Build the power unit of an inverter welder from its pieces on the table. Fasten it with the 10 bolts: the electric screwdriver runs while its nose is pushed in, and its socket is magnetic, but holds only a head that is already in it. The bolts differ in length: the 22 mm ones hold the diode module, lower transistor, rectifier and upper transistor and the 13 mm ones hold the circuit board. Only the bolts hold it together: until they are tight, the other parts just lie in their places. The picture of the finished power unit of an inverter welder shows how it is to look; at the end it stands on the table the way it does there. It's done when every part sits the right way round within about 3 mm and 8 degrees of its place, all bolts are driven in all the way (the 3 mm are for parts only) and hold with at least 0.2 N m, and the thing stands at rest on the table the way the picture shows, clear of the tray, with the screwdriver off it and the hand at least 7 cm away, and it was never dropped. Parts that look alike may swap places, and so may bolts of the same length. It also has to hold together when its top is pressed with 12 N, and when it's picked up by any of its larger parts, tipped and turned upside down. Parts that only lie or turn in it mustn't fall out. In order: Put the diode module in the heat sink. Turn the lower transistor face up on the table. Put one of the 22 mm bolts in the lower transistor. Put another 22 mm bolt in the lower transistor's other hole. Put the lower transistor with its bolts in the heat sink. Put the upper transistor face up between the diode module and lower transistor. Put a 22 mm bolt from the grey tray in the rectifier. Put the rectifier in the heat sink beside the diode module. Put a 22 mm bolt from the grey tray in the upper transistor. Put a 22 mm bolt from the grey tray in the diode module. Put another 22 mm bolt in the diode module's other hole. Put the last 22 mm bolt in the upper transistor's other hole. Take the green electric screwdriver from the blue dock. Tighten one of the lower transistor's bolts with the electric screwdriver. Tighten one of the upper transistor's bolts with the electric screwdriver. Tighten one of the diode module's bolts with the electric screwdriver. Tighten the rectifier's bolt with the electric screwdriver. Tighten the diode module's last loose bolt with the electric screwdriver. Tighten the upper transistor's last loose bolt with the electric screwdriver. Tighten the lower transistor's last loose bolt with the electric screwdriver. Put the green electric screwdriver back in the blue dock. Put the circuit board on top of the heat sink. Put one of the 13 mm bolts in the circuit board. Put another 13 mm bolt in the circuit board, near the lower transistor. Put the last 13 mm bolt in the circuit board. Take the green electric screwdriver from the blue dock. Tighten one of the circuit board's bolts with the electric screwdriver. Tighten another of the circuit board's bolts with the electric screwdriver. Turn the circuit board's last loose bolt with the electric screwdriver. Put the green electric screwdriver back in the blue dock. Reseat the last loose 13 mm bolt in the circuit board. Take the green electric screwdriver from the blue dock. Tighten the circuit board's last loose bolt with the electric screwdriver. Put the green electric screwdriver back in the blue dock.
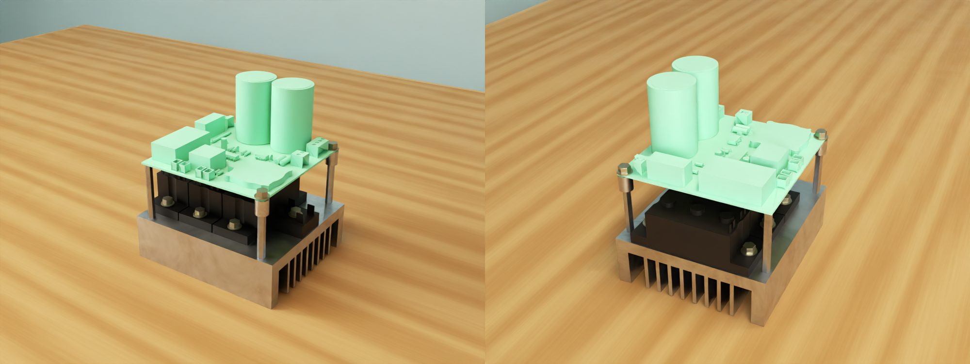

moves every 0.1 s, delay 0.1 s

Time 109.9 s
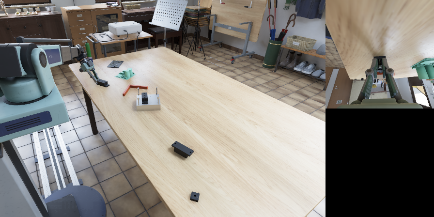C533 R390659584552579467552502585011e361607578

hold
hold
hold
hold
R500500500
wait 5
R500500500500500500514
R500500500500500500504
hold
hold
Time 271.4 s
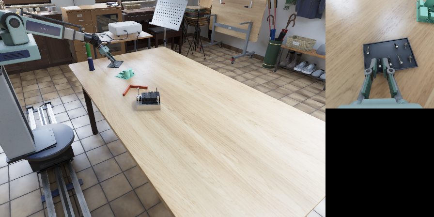C533 R397661682566573485476501403015e345608675

hold
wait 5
R500500500500500500493
hold
hold
hold
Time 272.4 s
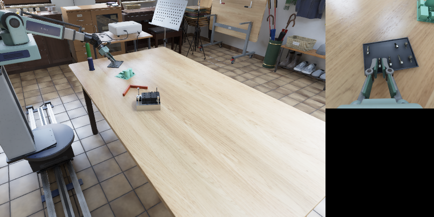C533 R397661682566573485476501403011e345609675

hold
R500500500500500500496
R500500500500500500504
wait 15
R500496500
R500486498
R501473494
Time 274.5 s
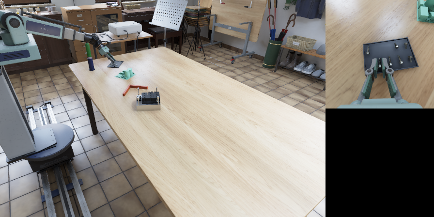C533 R397661682566573485476501403011e345609675

R506460486500498502500
R512451480501496503500
R518447475501495503500
R521448472501494504500
R522451467501492505500
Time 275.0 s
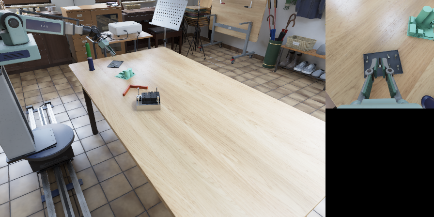C533 R401643675564576488480502402011e347594668

R523457461501490507500
R524464456501487509500
R526472453501484510500
R527480452500482512500
R527487452500482512500
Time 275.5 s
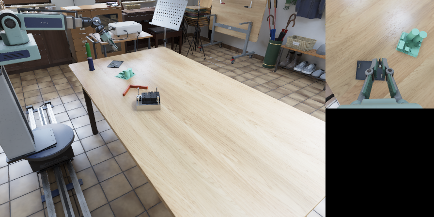C533 R411627658555584500497502400011e358576649

R526491453499482513500
R526494455498482513500
R526496456497482513500
R527499456496481513500
R527500456496481512500
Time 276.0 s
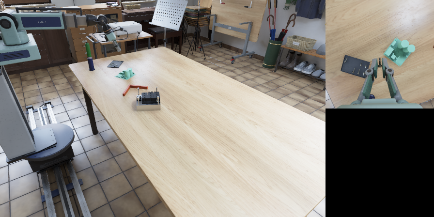C533 R421623638537592511523502403011e375569627

R526500455495481512500
R525499456495482512500
R525499456494482512500
R525499456493482512500
R526500455492482512500
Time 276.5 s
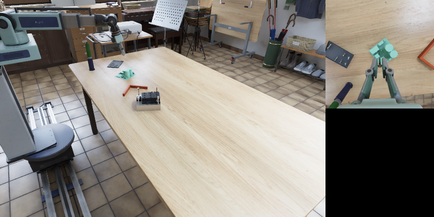C533 R432623619516598511548502412011e396566612

R526500455492482512500
R526500454491482511500
R525502454491482510500
R525502454490482510500
R525501455490482509500
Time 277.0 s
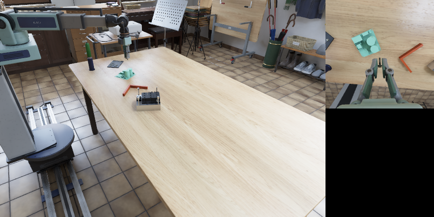C533 R442623600498600502569502427011e416565600

R525499455489481509500
R524498455489481508500
R524499454488481508500
R525500454488482507500
R525501454488482506500
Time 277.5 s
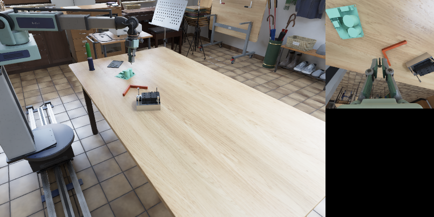C533 R453623580488598484586503449011e433565591

R526502455487482505500
R527502456487482505500
R529502456487482504500
R530501455487482503500
R530501454486481503500
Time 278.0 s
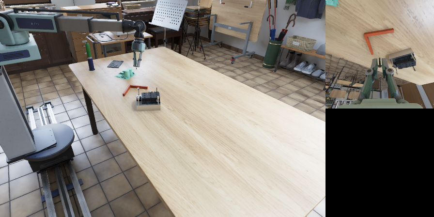C533 R464623561487592464596503472011e445569584

R530503453486481502500
R531506451486482501500
R531511449487483500500
R532518449489485500500
R530525452491488500500
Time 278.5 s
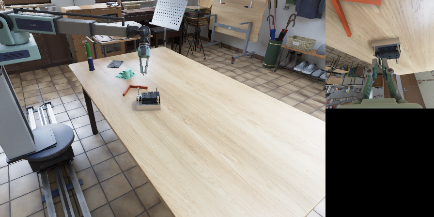C533 R477625540496583445600503497011e453575576

R525531459493491499500
R518533469495493499500
R509534482
R504531491
R501528497
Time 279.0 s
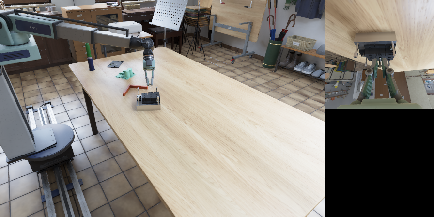C533 R486638526503578438600503508011e458588566

R500522498
R500514499
hold
hold
hold
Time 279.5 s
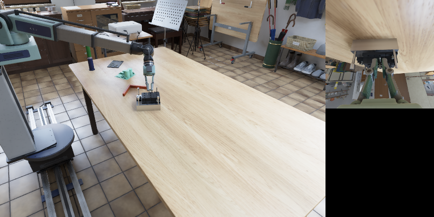C533 R486645525503578438600502509011e458596565

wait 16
R500502499
R501504498499500500500
R501506498
R501507499
R500507500
R500507500
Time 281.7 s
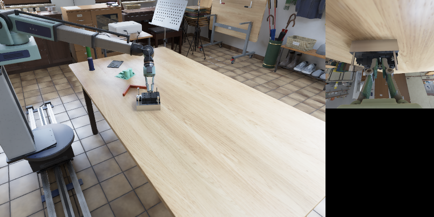C533 R486646524503578437600503509011e458597565

R500507500
R500507500
R500506500
R500505500
hold
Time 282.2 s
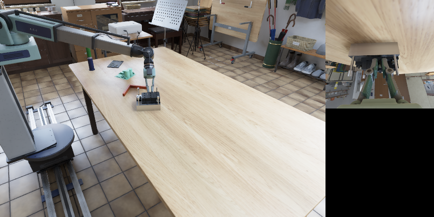C533 R486649524503578437600502509011e458600565

hold
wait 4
R500500500500500500514
R500500500500500500504
hold
hold
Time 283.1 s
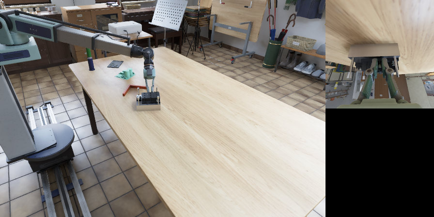C533 R486650524503578437600502509011e458601565

hold
hold
hold
hold
hold
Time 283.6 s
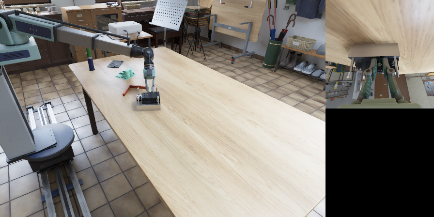C533 R486650524503578437600502509015e458601565

hold
hold
hold
hold
hold
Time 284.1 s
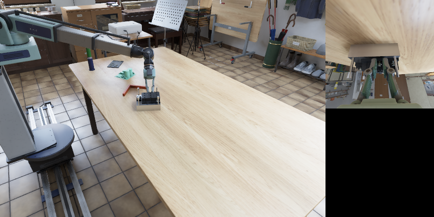C533 R486650524503578437600502509015e458601565

hold
hold
hold
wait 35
R500498501
R499489506
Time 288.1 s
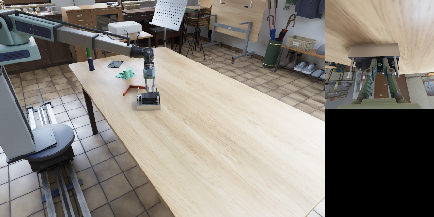C533 R486650524503578437600502509015e458601565

R497478511
R495464515501501500500
R492460517503504500500
R486471524507509501500
R479489532510514501500
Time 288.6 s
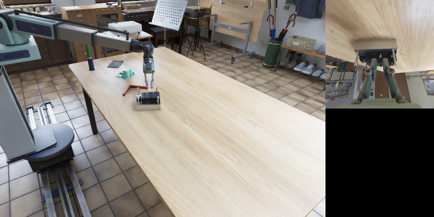C533 R485640529503579438600502507015e457592568

R475502538512517500500
R474507541513518499500
R474507542514518499500
R475506542514518498500
R477506540513517498500
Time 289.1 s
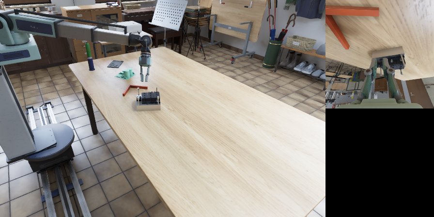C533 R475639544491588453599502485015e454586575

R479506536512516498500
R482505528510513498500
R487503520507509498500
R492501511504505499500
hold
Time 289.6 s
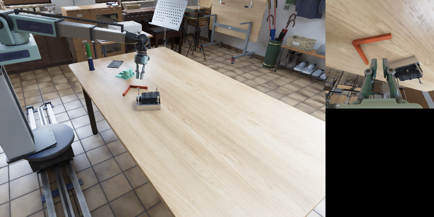C533 R467641558486594470594503465015e449584579

R499500501501501500500
hold
hold
hold
B500503500
